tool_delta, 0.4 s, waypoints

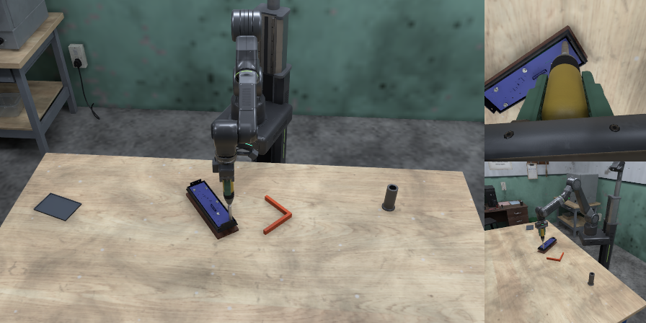R -66 1144 1253, 0 100 0, 3 0 -100, 36. Base. Camera 1344, -1 64 77, 100 2 0

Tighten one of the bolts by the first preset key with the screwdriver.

R501500503501500499464 B500500500
